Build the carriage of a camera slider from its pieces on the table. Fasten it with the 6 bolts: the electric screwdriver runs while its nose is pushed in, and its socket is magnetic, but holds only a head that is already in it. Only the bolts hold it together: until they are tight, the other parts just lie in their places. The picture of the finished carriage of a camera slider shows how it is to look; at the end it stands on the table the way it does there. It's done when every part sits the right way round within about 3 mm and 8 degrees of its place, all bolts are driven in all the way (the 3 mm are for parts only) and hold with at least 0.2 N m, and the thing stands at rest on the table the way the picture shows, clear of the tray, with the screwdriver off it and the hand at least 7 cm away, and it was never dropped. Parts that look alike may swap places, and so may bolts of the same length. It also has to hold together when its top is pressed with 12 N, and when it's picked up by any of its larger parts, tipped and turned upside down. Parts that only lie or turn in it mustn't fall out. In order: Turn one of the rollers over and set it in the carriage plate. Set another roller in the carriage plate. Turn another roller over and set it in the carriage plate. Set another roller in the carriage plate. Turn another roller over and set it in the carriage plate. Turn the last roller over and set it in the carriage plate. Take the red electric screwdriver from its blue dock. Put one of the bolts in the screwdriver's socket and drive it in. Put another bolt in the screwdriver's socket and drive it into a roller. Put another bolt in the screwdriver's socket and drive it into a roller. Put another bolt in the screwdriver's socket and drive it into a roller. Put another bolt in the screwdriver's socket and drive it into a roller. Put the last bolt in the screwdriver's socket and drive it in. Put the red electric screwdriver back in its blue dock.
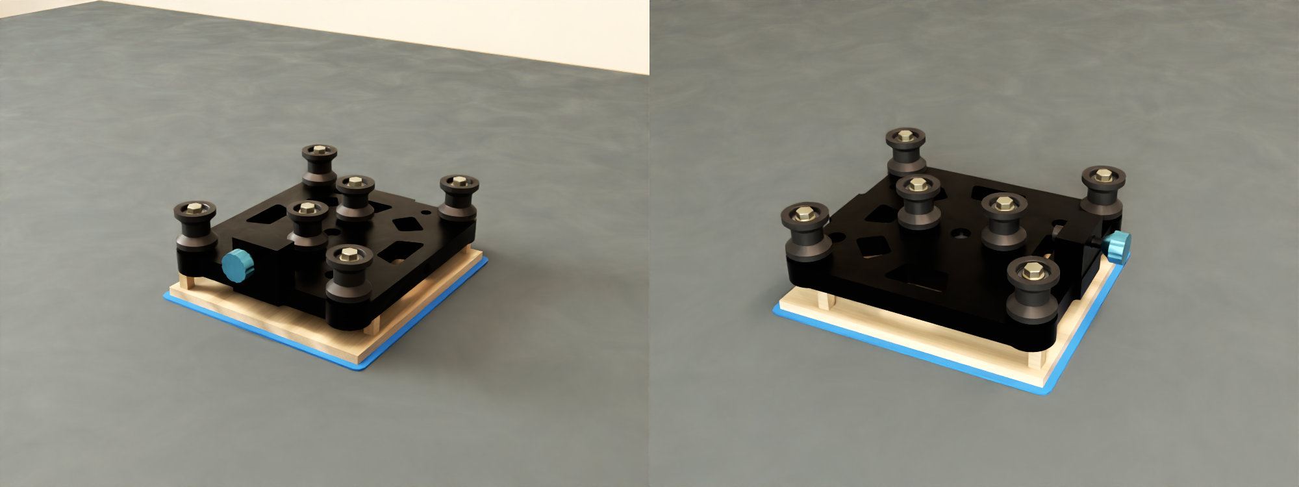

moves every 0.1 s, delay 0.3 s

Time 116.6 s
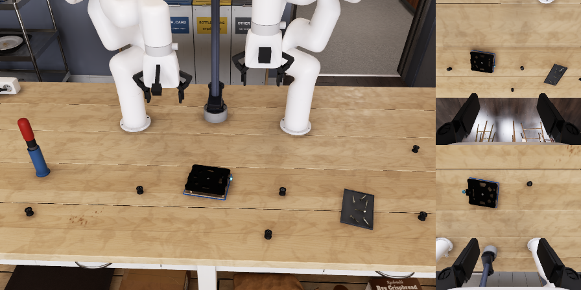C539 R458659495501600500400501504089e394597581 L529645494500600500600500497089e594598577

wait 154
R498504498500502500460
R494512495500506499460
R490522492500512498460
R487529488499520496460
R485533486499527494462
R483536485500533493500
R484536486500536492500
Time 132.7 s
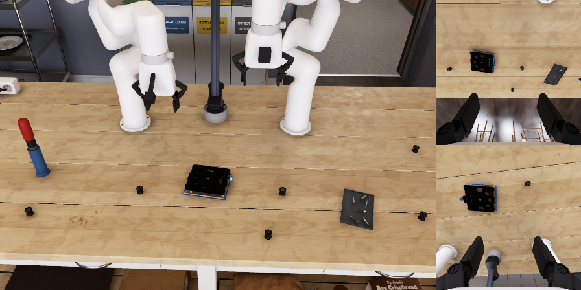C539 R455667492504600500402504522068e395597581 L529645494500600500600500497089e594598577

R484537486501538492500
R485535486502539491500
R485534486503539491500
R485533486504538491500
R485535487505538490500
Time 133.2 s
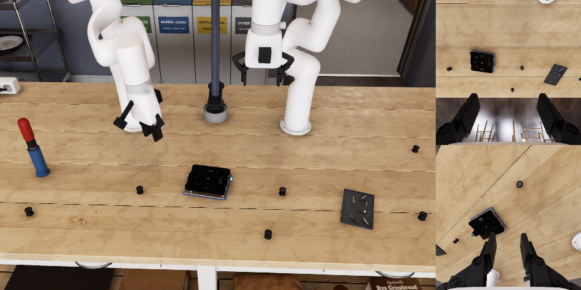C539 R446687483516599496439513578040e398597581 L529645494500600500600500497089e594598577

R486536487506536490500
R486538488506534490500
R488538489506529492500
R491535492505523494500
R494532494503516496500
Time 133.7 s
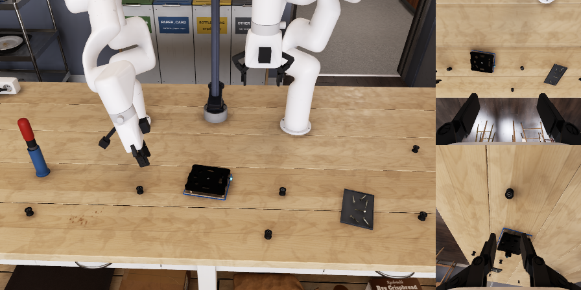C539 R438706476528596492505507600040e406595571 L529645494500600500600500497089e594598577

R495529497501509497500
R498522498500504499500
R499516500500501500500
R500509500
hold
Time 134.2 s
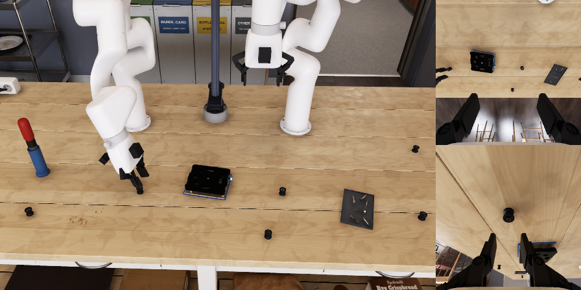C539 R435722473533594490530500595040e417597558 L529645494500600500600500497089e594598577

hold
hold
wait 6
R500500500499500498500
R500501500498500492500
R499503501497500488500
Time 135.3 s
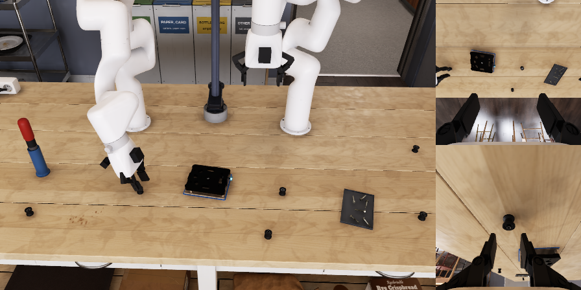C539 R435724473533594489530500595040e418598556 L529645494500600500600500497089e594598577

R499505501496500486500
R499506501496500486500
R498505501496500486500
R497504500495500486500
R497505501495500486500
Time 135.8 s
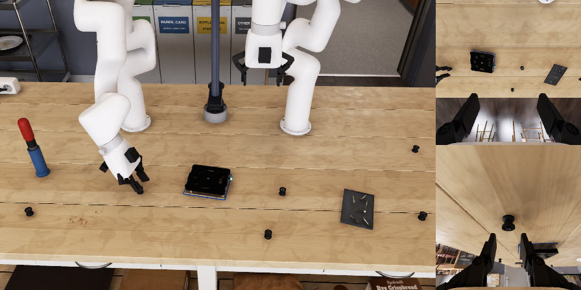C539 R434726474549586485530500595040e418599552 L529645494500600500600500497089e594598577

R498504501496500488500
hold
hold
R500500500500500499500
R500501500500500499470
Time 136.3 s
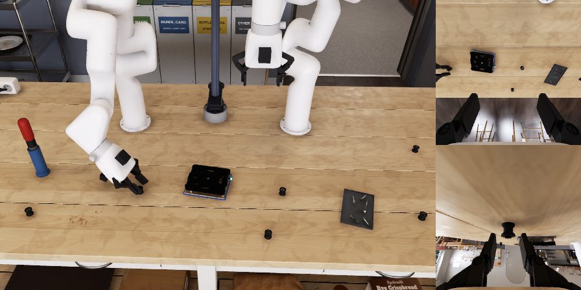C539 R433728474567571478530501595040e418601545 L529645494500600500600500497089e594598577

hold
hold
hold
hold
hold
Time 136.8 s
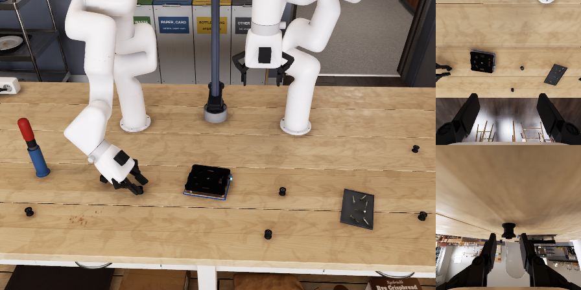C539 R433728474568570478530500595033e418601545 L529645494500600500600500497089e594598577

hold
hold
hold
hold
hold
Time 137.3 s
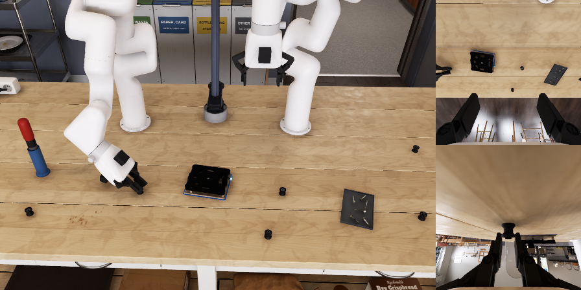C539 R433728474568570478530500595021e418601545 L529645494500600500600500497089e594598577

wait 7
R500499500 L500500500500500500460
R500492501 L497505497500494501460
R500481500 L494511493500487502460
R503471498505505499500 L492518490501477504500
R509465496512510497500 L490520488501468506460
R514467494520518495500 L489521487503461506465
R517476494527525493500 L489520488504459507500
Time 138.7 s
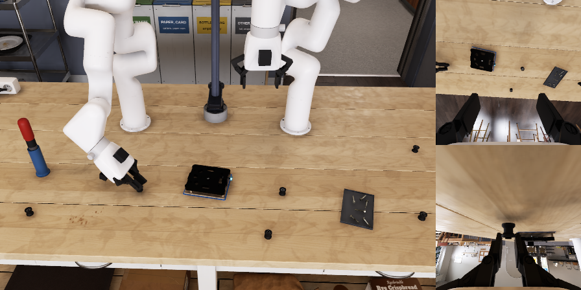C539 R433723474568570478531500595020e415598552 L527648492498600500599502510080e592597577

R519482493532529491500 L491520488505456507500
R518487492533529491500 L491516489505457507500
R518490493534530491500 L491516490507457507500
R517492493534531492500 L492516490508457508500
R516493493533531493500 L492515491509457507500
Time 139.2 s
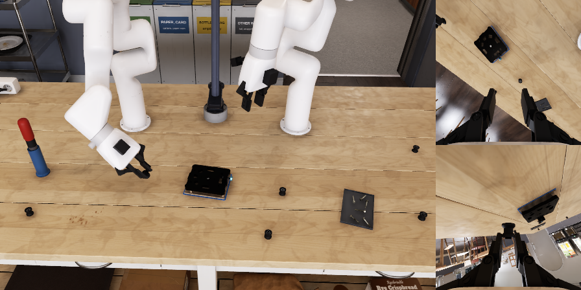C539 R441709470568571482563456564020e412596560 L522658485486599501565508576040e587596575

R517494494533530494500 L492514491510458507500
R516494494534531494500 L492515491512459507500
R517494494534531495500 L493514490513459507500
R518495494534531495500 L492515491514458507500
R518495494534530495500 L492513491515459507500
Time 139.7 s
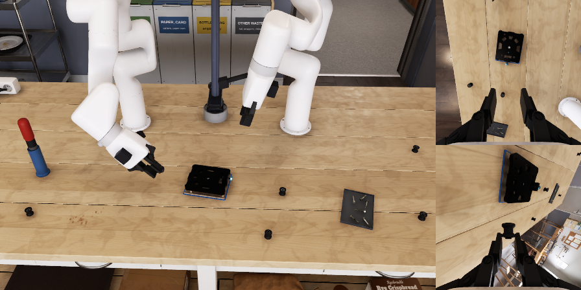C539 R450705467569571488570430485020e415597557 L518667480472596502489495599040e583596573

R518494493533530496500 L492514492516460507500
R520494494533530497500 L493515492517460507500
R521494494531528497500e511502495 L493514492519460507500
R519496494528525497500 L493514492520461506500
R519496495522520498500 L492514492521462506500
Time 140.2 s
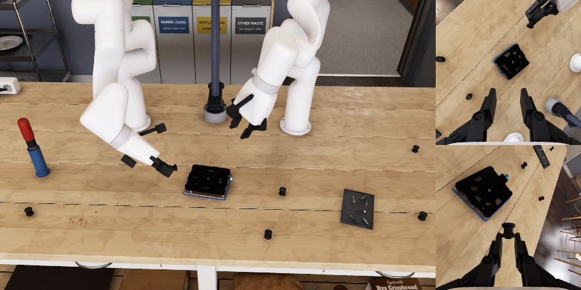C539 R461702464570571494534459415020e418598554 L514675475459591502427466559040e580595569

R519497496516514499500 L492514492521463506500
R518498498509508500500 L492515491522463506500
R512499498 L490515491523464507500
R508500500 L490516489525464507500
L490516489526465506500
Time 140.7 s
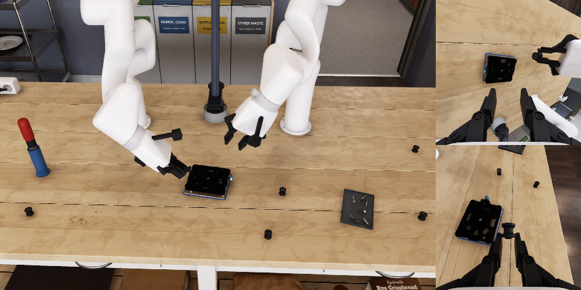C539 R471700462571571497498499400020e423599552 L509682471447585502417448480040e576595563

L490517489526467506500
L488518489527467506500
L487517489524471505500
L485516490522475505500
L484514493518481504500
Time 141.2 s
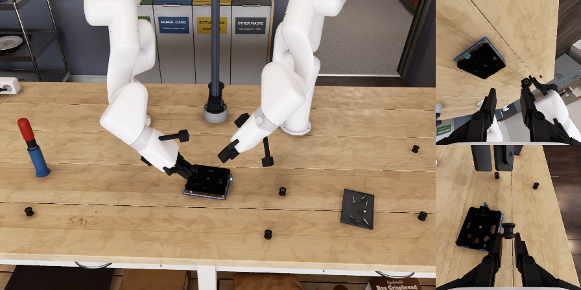C539 R474700462571571497496500400020e423599552 L504692466436577503458469415040e570597552

L483510495513486503500
L485505497507492501500
L489503499
L493499499
R500500500501501500500 L497500501
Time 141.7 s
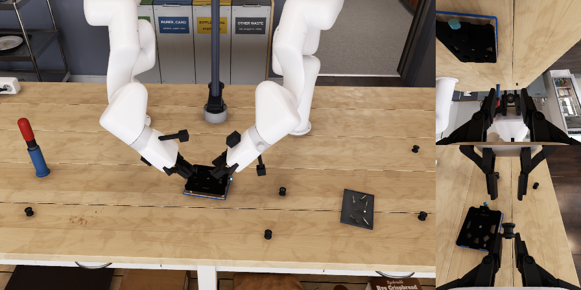C539 R474700462570571497496500400020e423599552 L495699461430571503496500400040e565600544

hold
R500500500500500500500
hold
hold
hold
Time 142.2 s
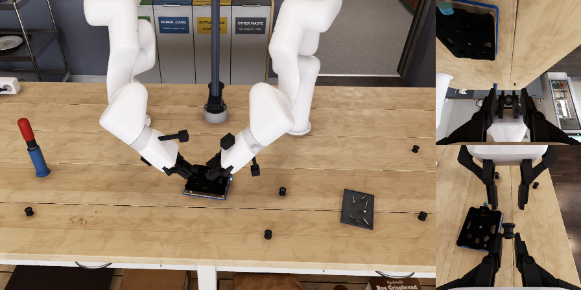C539 R474700462570571497495501400020e423599552 L493699461430571502497500400040e565600543

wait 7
L496500500
L492500500
L488499501
L488499500
L487500500
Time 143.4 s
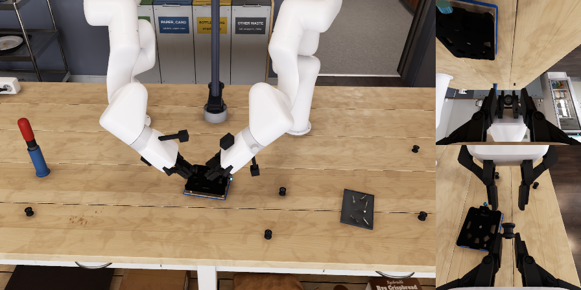C539 R474700462570571497496500400020e423599552 L491699461430571503497500400040e564600543

L489501501
L493499500
L495499499
L498500500
hold
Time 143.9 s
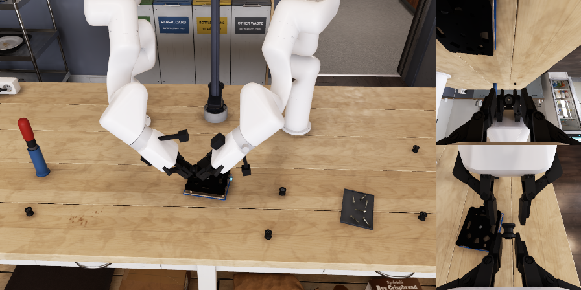C539 R474700462570571497496500400020e423599552 L485698461430571502497500400040e562601542

L500499500500500501470
hold
L500501500500500500500
hold
L500500500
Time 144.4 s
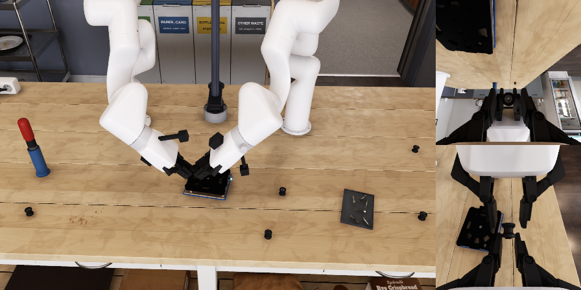C539 R474700462571571497496500400020e423599552 L485698461429571503497500400037e562601542

hold
hold
hold
hold
hold
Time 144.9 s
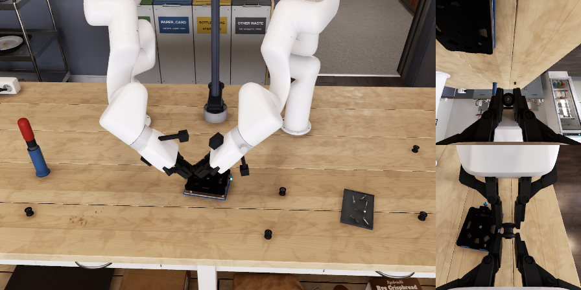C539 R474700462571571497496500400020e423599552 L485698461430571503497500400021e562601542

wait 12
R500500500500500500519
hold
hold
hold
hold
hold
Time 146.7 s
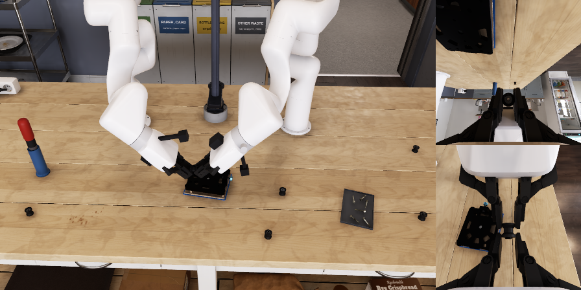C539 R474700462571571497496500400031e423599552 L485698461429571502497500400021e562601542

hold
R492500500 L506501504499501500500
R481500500 L512503508497503500500
R467501499497497501500 L515504512489510501500
R459502500492492502500 L514504516480520501500
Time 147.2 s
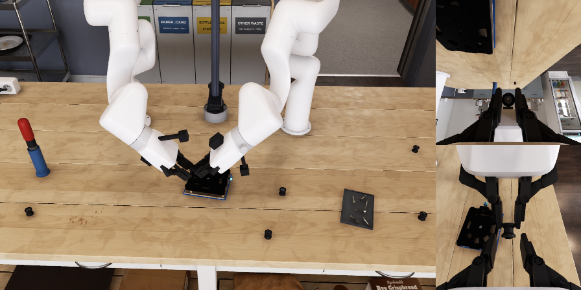C539 R473700462570571497496500400040e423599552 L485698462430571503496500400021e563601542

R452502497487487503500 L511504516474527501500
R450503495483482504500 L509503515471529501500
R451505495481479505500 L508504515471530501500
R451506496479477506500 L508503514470531501500
R453505495478475507500 L508503512470530501500
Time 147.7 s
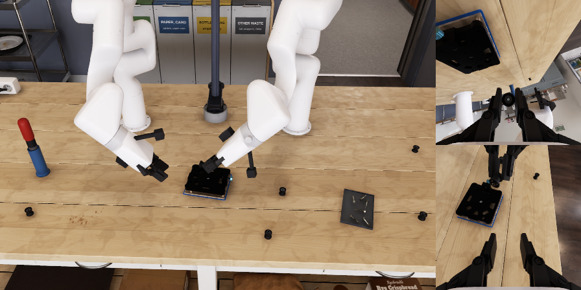C539 R450701460568573496515482403040e418599552 L492701470429571502461463416021e566598548

R454504496477473508500 L507502511469530501500
R457504496477472508500 L507503511470530501500
R455505495477471508500 L507503512470531501500
R457505495478470508500 L506503511469531501500
R458504496478469508500 L506503511469531502500
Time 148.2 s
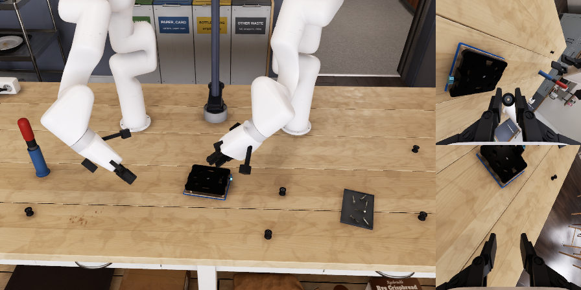C539 R425704458560580494559451436040e415600549 L497702476429571502430431481021e569597553

R458503495478468509500e498504490 L507504511470531501500
R457505496479468509500 L507504511470530501500
R458505496481468509500 L506504512470530501500
R457505496482469509500 L507505513470531501500
R457504495482467509500 L507506514470531501500
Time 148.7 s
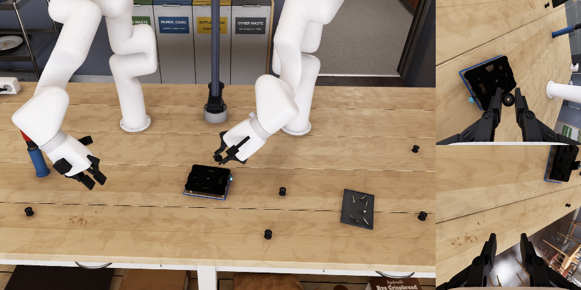C539 R401706455551586492586450503040e414602543 L500704482429571502444442560021e571596557

R455504495483467509500 L508508514471529501500
R455504495484469508500 L508511514474526502500
R454504495485470508500 L508513513477523501500
R452507495487471508500e489512483 L506517511486515500500
R452509495488473508500 L503519507
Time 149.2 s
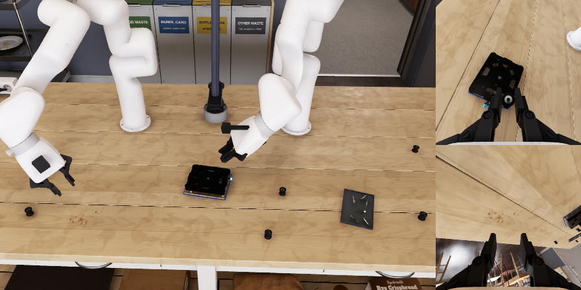C539 R378708452541591491571475566040e409606536 L504708489429571503491487599021e573595561

R460516497491478506500 L502518503
R465520497493483505500 L501514501
R479525497495489503500 L500507499
R489524498497495502500
R497519499
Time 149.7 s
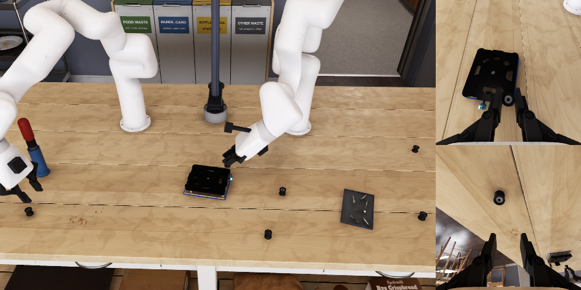C539 R355715450534594490535497594040e401613526 L506717492430571503504499600021e571596556

R499514500 L500500500
R499508500
hold
R500500500
hold
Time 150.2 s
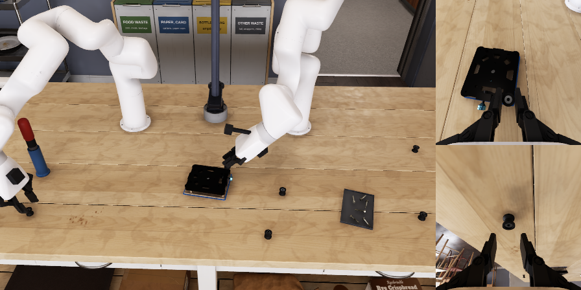C539 R352724449533594489530500595040e399617523 L506718492430571503504499600021e570596555

hold
hold
R500500500500499500500
hold
hold
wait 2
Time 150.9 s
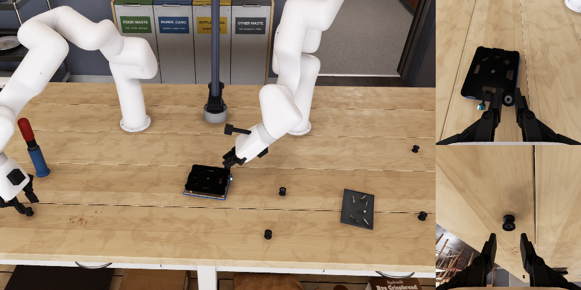C539 R352724449533594489530500595040e399617523 L506718492430571503504499600021e570596555

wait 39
R500500500499500498500 L500501500
R498501501498500493500 L499502500
R496502502497500489500 L499502500
R497503502496500488500 L500502500
R499503501496500490500 L500503501
R498504502497500490500e487510496 L500503500
R498504501496500488500 L500503500
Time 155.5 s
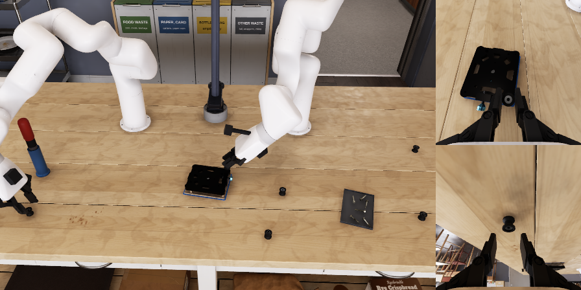C539 R351725450543589486530500595040e393620522 L506718492430571503504499600021e570596555

R497504501496500487500 L500503500
R496504502496501488500 L500503500
R498503500496500488500 L500502500
R499504501498500491500 L500502500
L500503500
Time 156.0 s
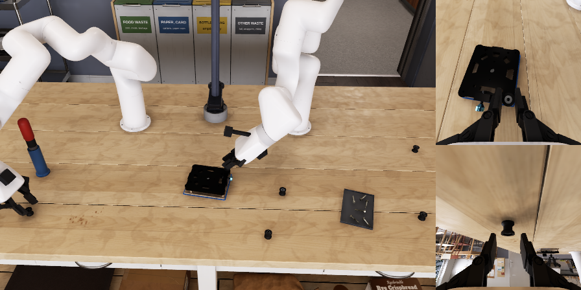C539 R349727450560577481530501595040e384626520 L506720492430571503504499600021e569597553

R500499499 L500504500
L500504500
R500500500 L500500500
hold
hold
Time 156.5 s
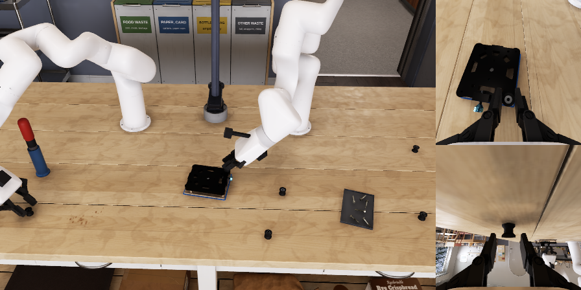C539 R349728450567571479530500595040e380630520 L506721492429571503504499600021e568597552

hold
hold
hold
R500500500500500500470 L501500500500500500514
L501500500500500500508
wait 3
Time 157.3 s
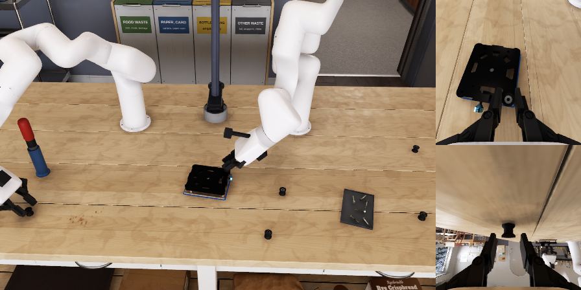C539 R349728450567571479530500595036e380630520 L506721492430571503504499600023e569597552

hold
hold
hold
hold
hold
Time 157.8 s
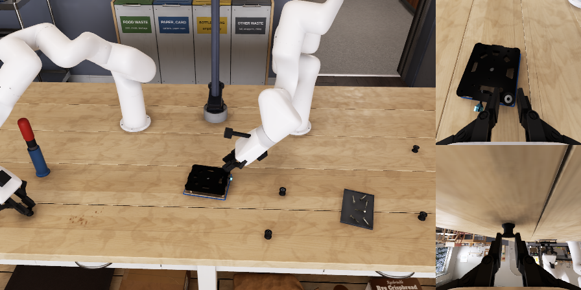C539 R349728450567571479530500595021e380630520 L506721492430571503504499600029e569597552

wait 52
R500495500 L500495500
R500486500 L500486500
R505475501 L502477493500500500511
R516468503500499500500 L507473481500499498500
R529470505 L512476468500498496500
R539478507500498500500 L515485459501497494500
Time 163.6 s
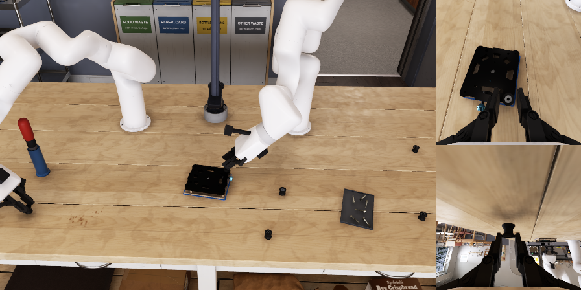C539 R350722451567571478530500595021e381626522 L506716491430571503504499600029e571596556

R547488509501497500500 L518494454502496492500
R551492509501497500500 L519498451502495490500
R549496509500497500500 L519502453501494489500
R549498510500497500500 L519503452501493489500
R551498509500496500500 L519503452501493489500
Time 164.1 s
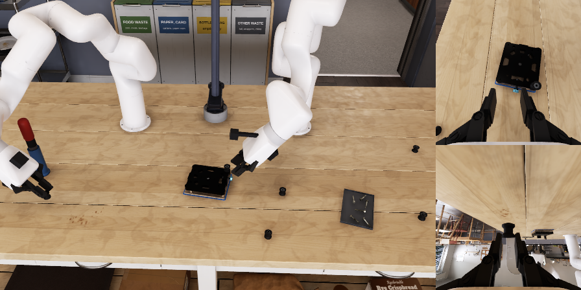C539 R372711454568571481527500596021e393612531 L515709469439579501497497600040e571597551

R551497509500496501500 L520503451500493489500
R552497511500496500500 L519504451500494489500
R550497510500496500500 L517507454500495490500
R549497510500496500500 L515513458500495492500
R552496509500496500500 L514519465499496494500
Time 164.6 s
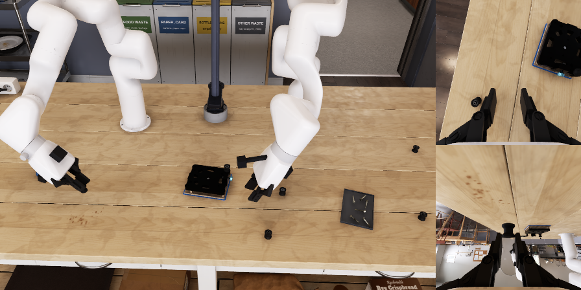C539 R399710460569571485520501598021e403603541 L526710443457590495484497599040e566603536

R550496509500497500500 L510522477499497496500
R550497510500496500500 L504522488
R551498510500496500500 L501521496
R548498509500497500500 L500516500
R550497510500497500500 L500509500
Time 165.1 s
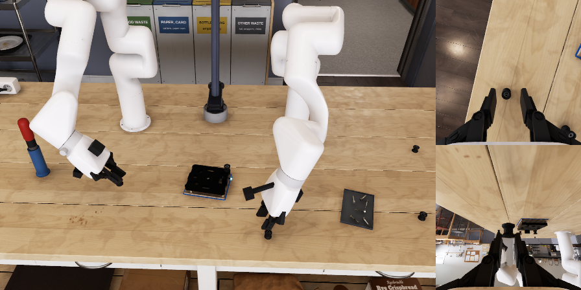C539 R427709465570571491513500599021e409599551 L532720427466594493478499597040e562611523

R551497510500497500500 L500504501
R549498509500497500500
R548500509500497500500
R545503509
R541508508499499500500
